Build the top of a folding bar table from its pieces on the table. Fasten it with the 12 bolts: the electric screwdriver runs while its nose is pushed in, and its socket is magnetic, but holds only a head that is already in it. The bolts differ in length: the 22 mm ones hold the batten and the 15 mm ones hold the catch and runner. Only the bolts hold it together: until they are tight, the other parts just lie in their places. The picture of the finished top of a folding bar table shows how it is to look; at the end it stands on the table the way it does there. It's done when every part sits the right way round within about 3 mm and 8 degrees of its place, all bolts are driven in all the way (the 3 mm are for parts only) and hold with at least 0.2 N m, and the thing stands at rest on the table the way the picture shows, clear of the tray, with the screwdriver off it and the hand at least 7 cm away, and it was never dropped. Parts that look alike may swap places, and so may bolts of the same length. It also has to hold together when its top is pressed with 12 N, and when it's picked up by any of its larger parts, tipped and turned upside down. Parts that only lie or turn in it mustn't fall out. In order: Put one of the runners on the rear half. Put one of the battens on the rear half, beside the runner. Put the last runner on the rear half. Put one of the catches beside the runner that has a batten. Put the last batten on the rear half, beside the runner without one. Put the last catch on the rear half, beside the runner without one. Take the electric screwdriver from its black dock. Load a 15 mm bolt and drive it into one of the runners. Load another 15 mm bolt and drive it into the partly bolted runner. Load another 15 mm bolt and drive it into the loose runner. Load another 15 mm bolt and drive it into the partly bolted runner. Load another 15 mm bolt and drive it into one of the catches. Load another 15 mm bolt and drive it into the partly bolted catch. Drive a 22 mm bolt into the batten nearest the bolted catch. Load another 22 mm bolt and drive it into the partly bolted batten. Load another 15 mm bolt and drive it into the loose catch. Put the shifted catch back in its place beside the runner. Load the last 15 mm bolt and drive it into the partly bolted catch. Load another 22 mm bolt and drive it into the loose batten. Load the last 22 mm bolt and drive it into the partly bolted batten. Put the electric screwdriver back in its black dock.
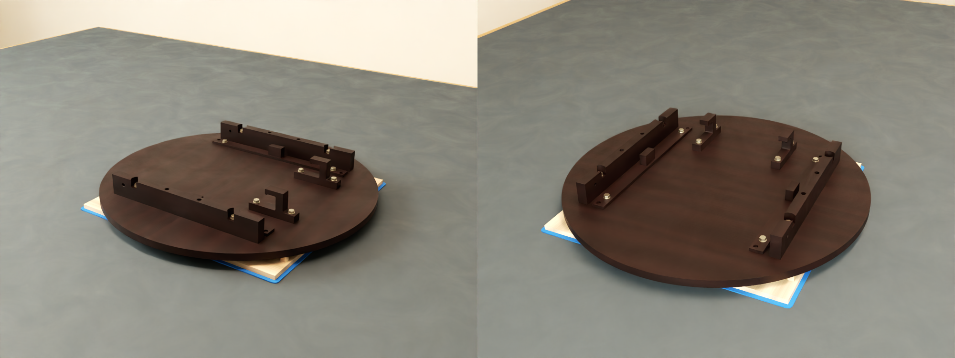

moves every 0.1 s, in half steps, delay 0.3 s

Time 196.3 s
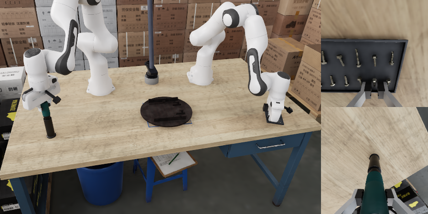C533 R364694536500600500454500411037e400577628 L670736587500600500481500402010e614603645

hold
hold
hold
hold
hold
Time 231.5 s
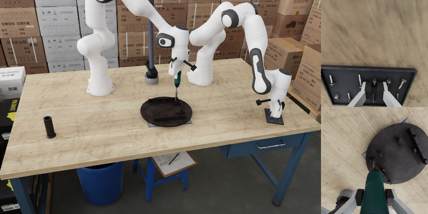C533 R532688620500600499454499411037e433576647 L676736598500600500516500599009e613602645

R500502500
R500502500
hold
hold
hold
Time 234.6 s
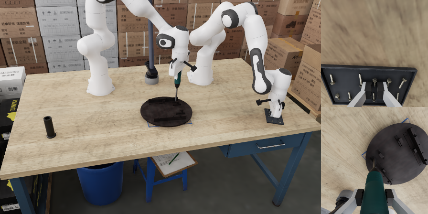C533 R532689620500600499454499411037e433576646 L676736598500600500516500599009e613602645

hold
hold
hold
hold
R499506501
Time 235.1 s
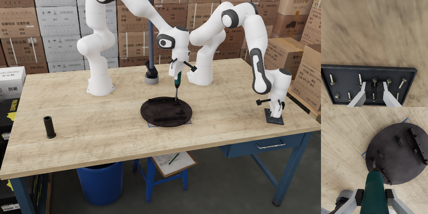C533 R532689620500600499454499411037e434577646 L676736598500600500516500599009e613602645

hold
hold
hold
hold
R497506500
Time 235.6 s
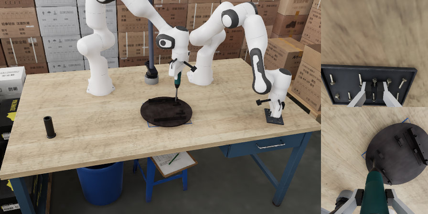C533 R532689620500600499454499411037e434577646 L676736598500600500516500599009e613602645

R499508501
hold
R500508500
hold
hold
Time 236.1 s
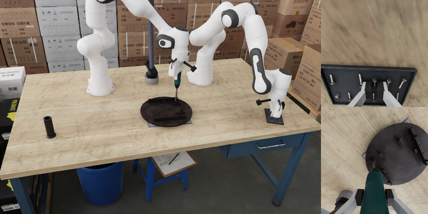C533 R532689620500600499454500411037e434576646 L676736598500600500516500599009e613602645

hold
hold
hold
hold
hold
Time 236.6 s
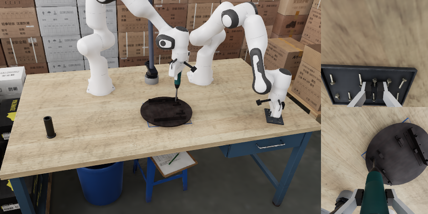C533 R532689620500600499454500411037e434577646 L676736598500600500516500599009e613602645

R499508501
hold
hold
hold
hold
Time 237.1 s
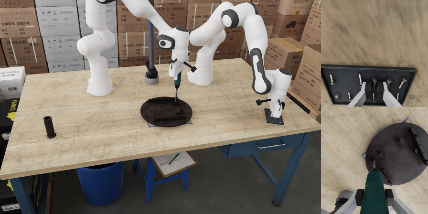C533 R532690620500600499454499411037e434577646 L676736598500600500516500599009e613602645

hold
hold
hold
R500508500
hold
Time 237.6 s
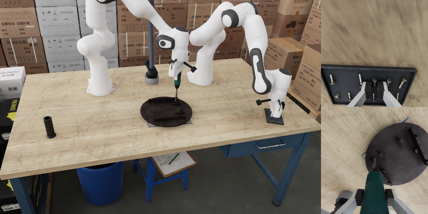C533 R532690620500600499454499411037e434577646 L676736598500600500516500599009e613602645

hold
hold
hold
hold
hold
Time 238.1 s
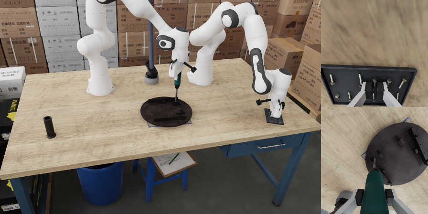C533 R532690620500600499454499411037e434577645 L676736598500600500516500599009e613602645

R499508501
R500508500
R500508500
hold
hold
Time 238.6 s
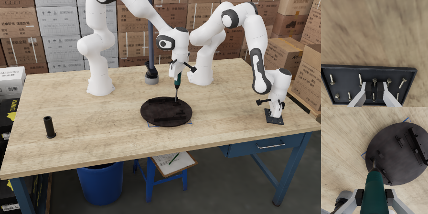C533 R532690620500600499454499411037e434577645 L676736598500600500516500599009e613602645

hold
hold
hold
hold
hold
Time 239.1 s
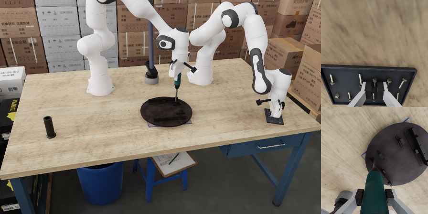C533 R532690620500600499454499411037e435577645 L676736598500600500516500599009e613602645

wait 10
L500500500500500500491
hold
hold
hold
hold
hold
hold
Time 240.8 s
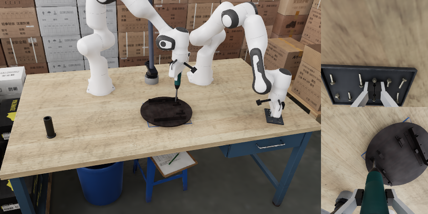C533 R532690620500600499454499411037e435577645 L676736598500600500516500599002e613602645

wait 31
R500496500 L500490500
R500478500 L499474501
R501458499503500500500 L491454503498496507500
R506438497504498499500 L479444501497490517500
R527428485507494499500 L456438500495484527500
R555430471511492500500 L428440496493482534500
R574436459513492502500 L407450494493480537500
R581436455510494499500 L394460495493482539500
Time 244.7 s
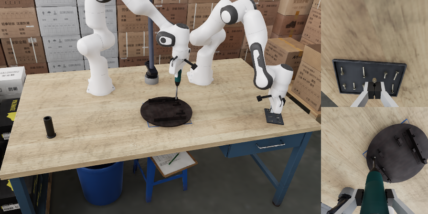C533 R532685620500600501454501411037e431576648 L675730598497600499514501599002e611597650

R578434454504496499500 L391470498494482541500
R572434454 L393476496494482541500
R571432453499502499500 L393480496496484542500
R572428451496504498500 L397480495494486541500
R570430451492506500500 L397482495493486542500
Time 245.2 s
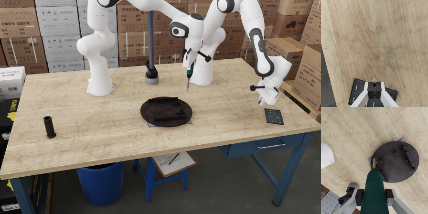C533 R549666610499600509460508409037e440580639 L651716597466593489493510599002e606586661

R565438453489508500500 L393484494493486542500
R551464463489508500500 L391484495493488542500
R530494477492506500500 L391482495493490542500
R515512489 L394482495493490542500
R504512493 L395482494492490541500
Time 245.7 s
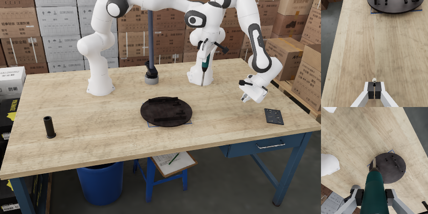C533 R567649598499600504457504410037e453589631 L624711596438575477476509597002e603583666

R501506499 L394484495490490539500
R500504500 L395482497490492539500
L397482498490494539500
L400480495490494536500
R500496500499500499500 L417484496491494531500
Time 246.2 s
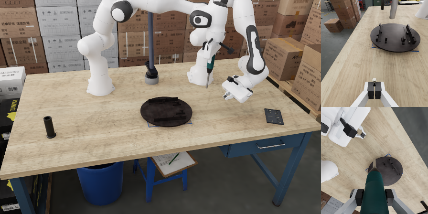C533 R571650594499600501454500411037e457593630 L596707594419548466464505593002e601582666

L442490497494496522500
L466496499497498517500
L480496499497500511500
L492498500497500508500
hold
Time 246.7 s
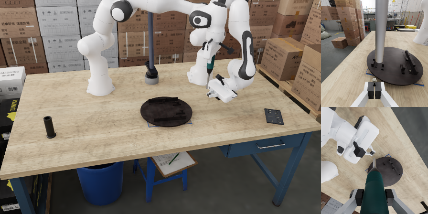C533 R571650594500600500454500411037e457593630 L574703594411521459459501591002e600584662

hold
L500500500
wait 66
R499504499
R499516496
R497524494
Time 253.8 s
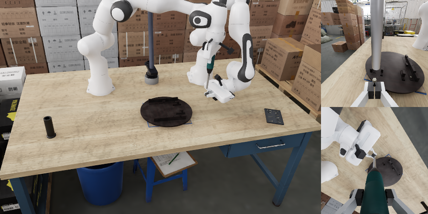C533 R571650594500600500454500411037e457593630 L571702593410514459458500591002e601585660

R497526497
R499520499
R500514500
R500510500
R501504499500502500500
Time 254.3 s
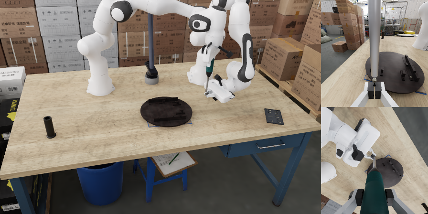C533 R571655593500600500454500411037e457593630 L571702593410514459458500591002e601585660

R501502499500508500500
R499500501500516500500
R498500504500524500500
R501500504500532500500
R504502502500540500500
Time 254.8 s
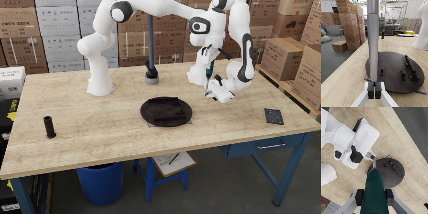C533 R571657593500600500451500413037e457593629 L571703593410514459458500591002e601585660

R501502499500546500500 L500498500
R500502497500550500500
R499502499500552500500
R500502500500552500500
R500502500500550500500
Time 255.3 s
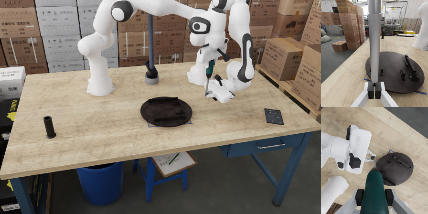C533 R571657594500600500424500435037e458593630 L571703593410515459458500591001e601585660

R500502500500550500500
R500502500500550500500
R499502501500552500500
R500502500500552500500
R500502500500550500500
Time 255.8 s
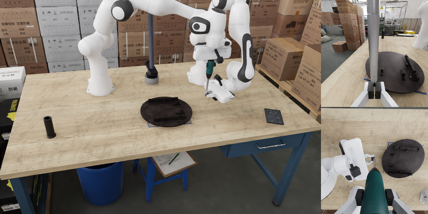C533 R571657593500600500402500478037e458593632 L571703593410515459458500591002e601585660

R500502500500550500500
R500500500500540497500
R499500501499510499500
R499498501500488500500
R500502500
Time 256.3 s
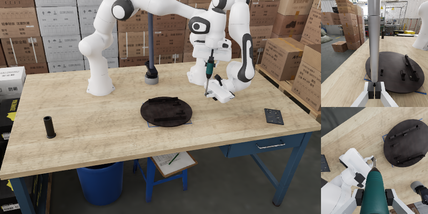C533 R571657593500600500403500525037e459593633 L571702593410514459458500591002e601585660

R499502499500498500500
R500500500500504500500
R500500500500506500500
R500500500500506500500
hold
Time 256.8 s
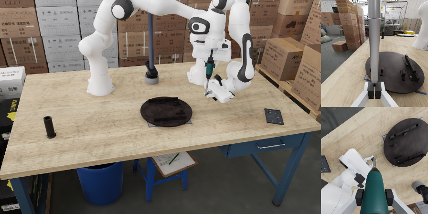C533 R571658593500600500403500523037e458593633 L571702593410514459459500591002e601585660

hold
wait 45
L500500500500500500514
L500500500500500500508
hold
hold
